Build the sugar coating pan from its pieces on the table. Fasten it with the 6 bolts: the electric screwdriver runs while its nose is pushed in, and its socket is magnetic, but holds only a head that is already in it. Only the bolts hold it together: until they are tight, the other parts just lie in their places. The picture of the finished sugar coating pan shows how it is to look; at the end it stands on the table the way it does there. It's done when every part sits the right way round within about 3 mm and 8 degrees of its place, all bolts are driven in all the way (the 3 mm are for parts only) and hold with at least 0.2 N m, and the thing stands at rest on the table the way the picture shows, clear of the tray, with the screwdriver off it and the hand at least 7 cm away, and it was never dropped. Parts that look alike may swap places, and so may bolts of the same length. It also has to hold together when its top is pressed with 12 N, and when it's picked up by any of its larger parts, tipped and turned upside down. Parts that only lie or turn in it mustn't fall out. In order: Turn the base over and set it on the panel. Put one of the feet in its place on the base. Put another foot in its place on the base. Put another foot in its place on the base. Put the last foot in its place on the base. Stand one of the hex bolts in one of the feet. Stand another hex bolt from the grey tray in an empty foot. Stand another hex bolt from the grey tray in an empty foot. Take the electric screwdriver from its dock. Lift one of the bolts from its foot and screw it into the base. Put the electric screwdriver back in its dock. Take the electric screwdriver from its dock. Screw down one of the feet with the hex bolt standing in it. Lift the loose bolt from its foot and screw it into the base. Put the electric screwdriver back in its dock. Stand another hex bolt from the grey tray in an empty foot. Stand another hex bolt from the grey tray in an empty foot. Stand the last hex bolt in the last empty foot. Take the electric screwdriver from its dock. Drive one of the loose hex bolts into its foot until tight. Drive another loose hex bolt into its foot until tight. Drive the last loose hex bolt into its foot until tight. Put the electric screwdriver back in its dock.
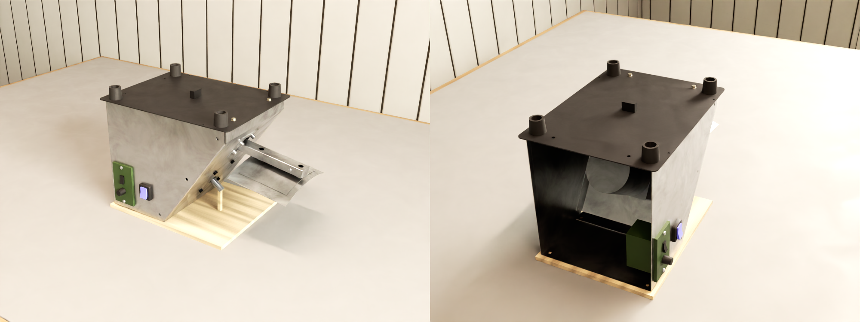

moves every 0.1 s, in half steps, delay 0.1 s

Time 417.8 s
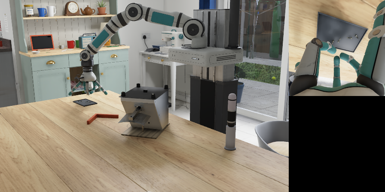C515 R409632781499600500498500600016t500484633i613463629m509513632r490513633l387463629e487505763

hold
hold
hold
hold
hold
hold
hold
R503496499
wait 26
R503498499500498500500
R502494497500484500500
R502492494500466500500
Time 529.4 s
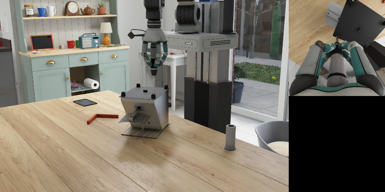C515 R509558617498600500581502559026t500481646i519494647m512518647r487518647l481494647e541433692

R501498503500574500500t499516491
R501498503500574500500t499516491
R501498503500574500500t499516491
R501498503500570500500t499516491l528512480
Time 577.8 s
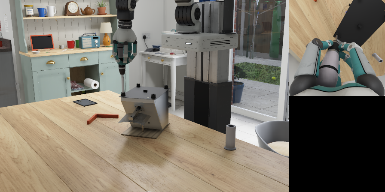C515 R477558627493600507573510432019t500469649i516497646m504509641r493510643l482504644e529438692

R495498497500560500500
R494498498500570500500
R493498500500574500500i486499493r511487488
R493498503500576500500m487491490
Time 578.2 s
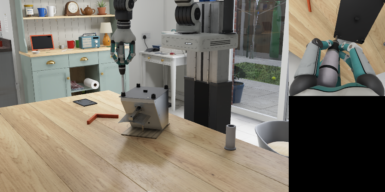C515 R476558626496600509541510409019t500469649i516497646m504509641r493510643l482504644e527439690

R493498503498574499500
R493496503500570500500i486500493r511484487
R493496503500558500500i483503491m492486489
R496496502500536500500
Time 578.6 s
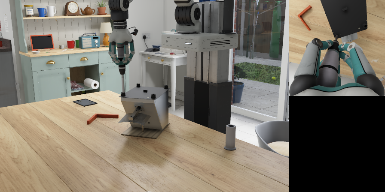C515 R474558626502600510487510401019t500469649i516497646m504509641r493510643l482504644e525441689

R502496504500500500500i485500493m492489491r510488490l524480489
R505496503499468502500i485499493m491490491
R507496505499448502500m490490491
R507496505500442500500r510488489
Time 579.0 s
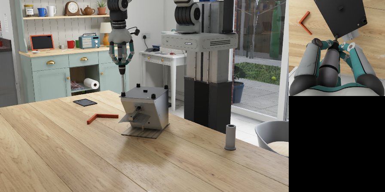C515 R474558626502600510483510402019t500469649i516497646m505508641r494510643l482504644e525441690

R508496503500442500500
R506496502500452500500m490490490r511488489
R505496503500474500500
Rm489490490
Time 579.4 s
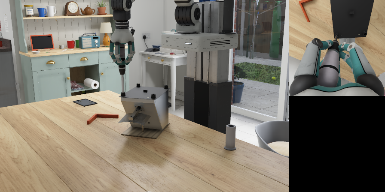C515 R475558626498600510523510403019t500469649i516497646m505508641r494510643l482504644e527440690

hold
hold
Ri484500492m489491490r511484487l525480488
Rm488491490
Ri485499493r511487489
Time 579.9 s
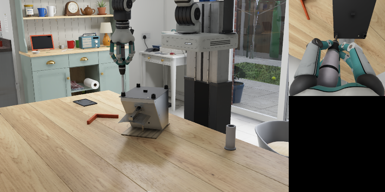C515 R475558626498600509527510404019t500469649i516497646m505509641r494510643l482504644e527440690

hold
R501496503500502500500r511487488
R498496503500520500500
R496498502500538500500i485500492m487491490r511484486
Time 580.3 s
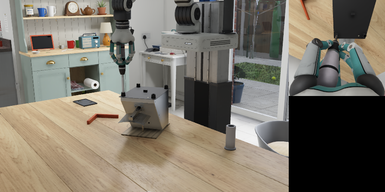C515 R475558626498600510526510404019t500469649i516497646m504509641r493510643l482504644e527440690

R499498502500516500500
R502498504500478500500i485499493r511487488
R507496505500454500500i484500491m492486489r511488489
R507494505500450500500
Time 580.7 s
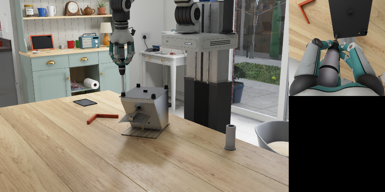C515 R475559626499600510519510402019t500469649i516497646m504509641r493510643l482504644e526440690

R502494504500482500500i485499492m491489491l524480489
R498496503500520500500
R498498503500526500500i485499493m490490491r511488489
hold
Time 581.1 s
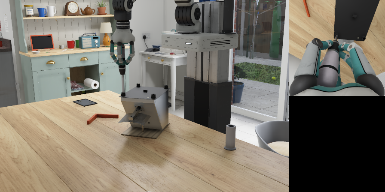C515 R475558626498599510529510405019t500469649i516497646m505508641r494510643l482504644e527440690

hold
Rm489490490
Rr512488488
hold
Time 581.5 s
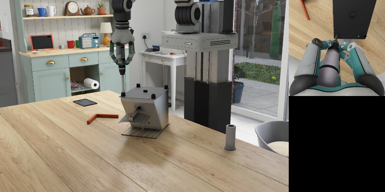C515 R475558626498599510527510404019t500469649i516497646m505508641r494510643l482504644e527440690

hold
Ri485500492m488491490r511484487l525480488
hold
Ri485499493r511487489
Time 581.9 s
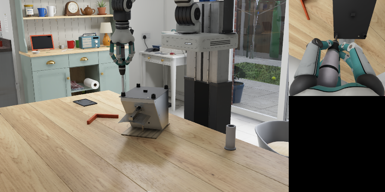C515 R475558626498599510527510404019t500469649i516497646m505508641r494510643l482504644e527440690

hold
R501486503m488491490
R499470502r512487488
R497468501m487491490
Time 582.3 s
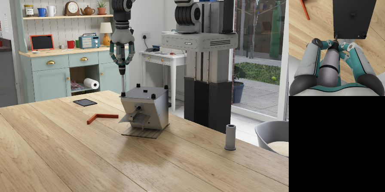C515 R475558626498599510527510404019t500469649i516497646m504509641r493510643l482504644e527440690

R496482495r511484487
R493494488i483502490m492486489
R493496486i484501491r510488489
R495496487i485499492m492489491
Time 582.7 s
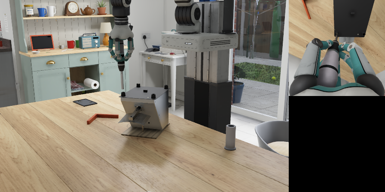C515 R474554624498599510527510404018t500469649i516497646m504508641r493510643l482504644e527440690

R496496492i485499493m491490491
R497496498m490490491
R499496502
Rr511488489
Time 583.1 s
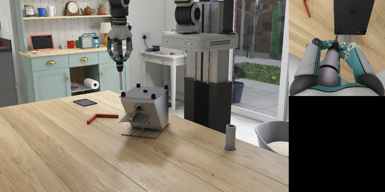C515 R473554622498599510527510404018t500469649i516497646m505508641r494510643l482504644e526441689

hold
Rm489490490
hold
Ri485499492
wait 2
Ri485498493m488490490
Rr512488489
hold
Ri485499492m488491490r511484487
hold
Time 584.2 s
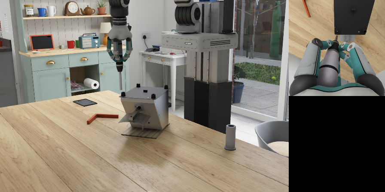C515 R473554622498599510527510404018t500469649i516497646m505508641r494510643l482504644e526441688

Ri485499493m487491490r511487489
hold
Ri486498493
Ri485499493m487492490r511484487
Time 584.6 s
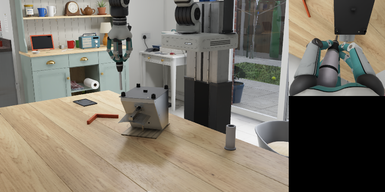C515 R473554622498599510527510404019t500469649i516497646m504509641r493510643l482504645e526441688

hold
Ri484500492m492486489r510489490
hold
Ri485499492m492489491
Rm491490491
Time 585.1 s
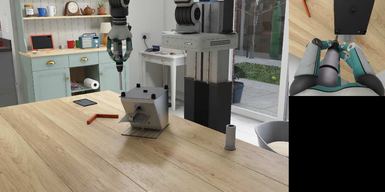C515 R473554622498599510527510404018t500469649i516497646m505508641r494510643l482504644e526441688

Rm490490491r510488489
hold
Rr511488489
hold
Rm489490490
hold
Ri485498492
Ri485498493
Rm489491490
Rm488491490r512488489
hold
Ri485499492r511484487
Rm488492490
Ri485498493m488491490r511487489
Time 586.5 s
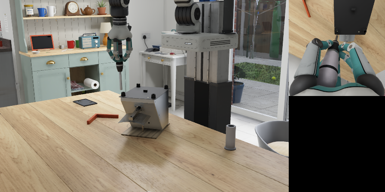C515 R473554622498599510527510404018t500469649i516497646m504508641r493510643l482503645e526441688

Ri486498493
Rm488492490
Rm487492490r512487488
hold
Ri484500491m492486489r511489489
Ri483501491r511484487l526481488
R506500516i485499492m492490492r510488489l525480488
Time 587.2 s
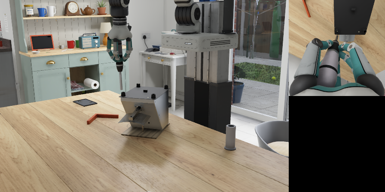C515 R473554622498599510527510404018t500469649i516497646m505508641r494510643l482504644e526441688

R513506531499498502500i485499493m491491492
R513510531
R508508520m490491491
R503504509r510488489
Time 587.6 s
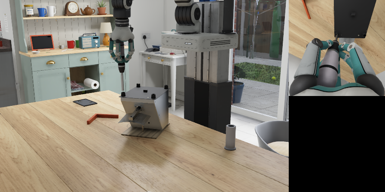C515 R475556626497600509528510404018t500469649i516497646m505508641r494510643l482504644e527439691

Ri485498492r511488489
hold
Rm489491491
Ri485498493
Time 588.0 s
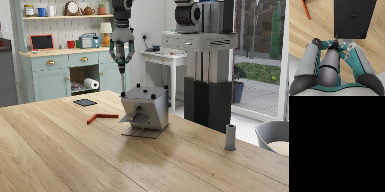C515 R475557627497600509528510404018t500469649i516497646m505508641r494510643l482504644e527439691

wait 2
Rm488491491
hold
R501498503i485499493m488492491r511484487l526480488
hold
R501498503i485498493m488492490r511487489l525480488
Rm488492490
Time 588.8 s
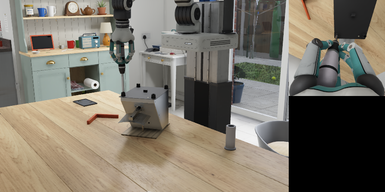C515 R475557627497600509528510404019t500469649i516497646m504508641r493510643l482503645e527439691

R502498504
Rm487492490r512487488
R501498503
R501498503i484499491m492486489r511489489
R501500503i483501491r511484487l526481487
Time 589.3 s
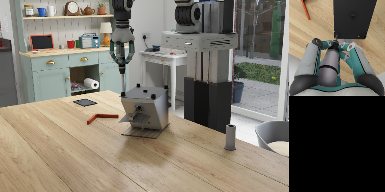C515 R475558627497600509528510404019t500469649i516497646m504508641r493510643l482503645e527439691

Ri485498492m492490492r510488489l525480488
Rm491491492
R499498504
Rr510488489
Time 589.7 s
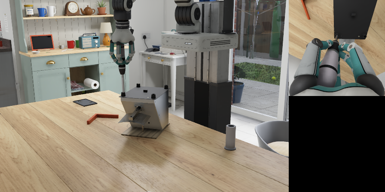C515 R475558627497600509528510404018t500469649i516497646m505508641r494510642l482503645e527439690

Ri485498493m490491492
hold
Rr511488489
Rm489492491
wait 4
R501496503m488492491
R502496501
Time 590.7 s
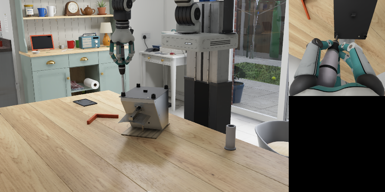C515 R475558627497600509528510404018t500469649i516497646m505508641r494510642l482504644e527439690

R503496499m488493491r511485487l526480487
hold
R505496503r511487489l526480488
R504498505m487492491
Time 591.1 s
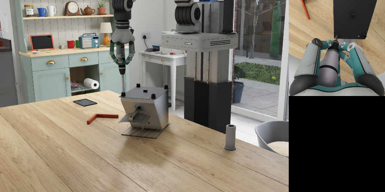C515 R476558626497600510528510404018t500469649i516497646m504508641r493510642l482503645e527439690

R502498508
R499498509m487493490r511484487l526480487
R497498508i483501491m492486489l526481487
R495498504i484499492r510489490l526480488
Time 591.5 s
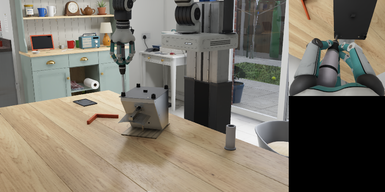C515 R476558627497600509528510404018t500469649i516497646m504508641r493510643l482503645e527439691

R496498502i485498493m492490492l525480488
R498496499m491491492r510489490
R499498497
R502498497m490491491
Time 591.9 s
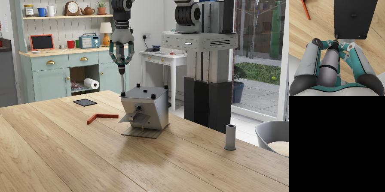C515 R475558627497600510528510404018t500469649i516497646m505508641r494510643l482503645e527440690

R506496499
R506494502
R504496505r511489490
R501498506m489491491
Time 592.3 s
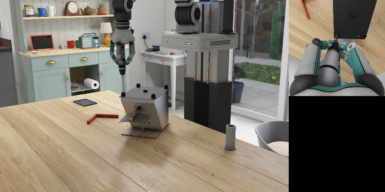C515 R476558626497600509528510404018t500469649i516497646m505508641r494510643l482503645e527440690

R498498506
R498498506r511488489
R499500504i485499492m488492491r511484487l526480488
Ri485498493r510488489l525480488
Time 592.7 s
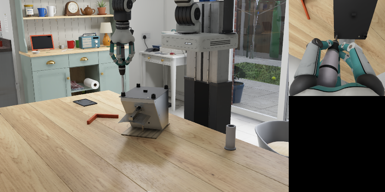C515 R475559627497600509528510404018t500469649i516497646m505508641r494510643l482503645e527440690

Rr511488489
Rm488492490
hold
hold
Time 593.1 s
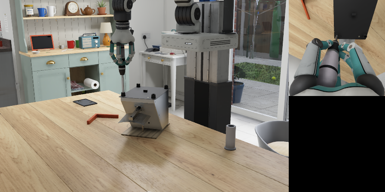C515 R475559627497600509528510404018t500469649i516497646m504508641r494510643l482503645e527440690

hold
Rm487492490r512488488
hold
R501498503m487493490r511485487l526480487
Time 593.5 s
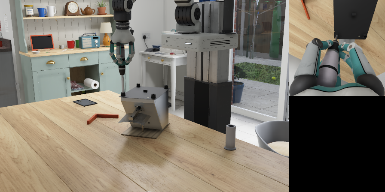C515 R475559627497600509528510404018t500469649i516497646m504508641r494510643l482504645e527440690

Ri483501490m492487489l526481487
R501496503
Ri485498492m492490492r510489490l525480488
Ri485498493m491491492
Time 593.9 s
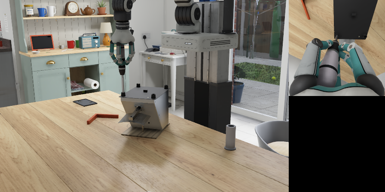C515 R475559627497599510528510404018t500469649i516497646m505508641r494509642l482503644e527440690

R502498504
Rm490491491
hold
hold
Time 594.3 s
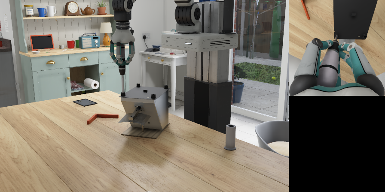C515 R475559627497600509528510404018t500469649i516497646m505508641r494510642l482504644e527440690

R499498504m489491491r510488490
hold
Rr511488490
R501498503
